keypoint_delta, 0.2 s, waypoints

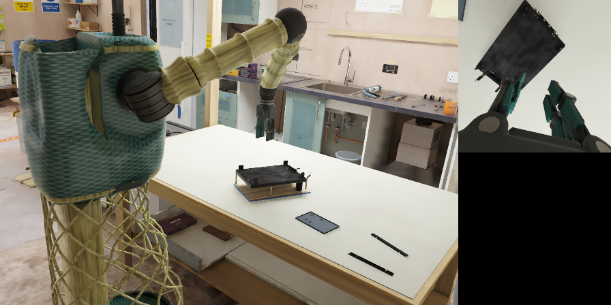R 191 558 1811, 1 100 0, -74 1 67, 47. Base. Camera 800, 1 34 94, 100 -4 0

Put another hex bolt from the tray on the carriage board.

R545538440457499488505498495 B500500500
